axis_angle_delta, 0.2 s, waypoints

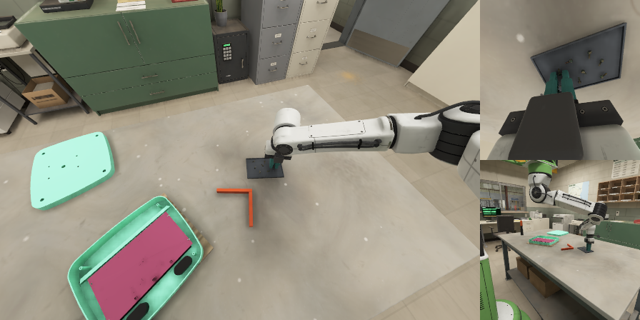R 801 -83 777, 0 0 -100, 44 90 0, 11. Base. Head -20 56. Camera 509 171 1346, 52 -19 -83, -34 -94 0

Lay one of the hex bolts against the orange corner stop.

position: 0.0 0.0 -0.4
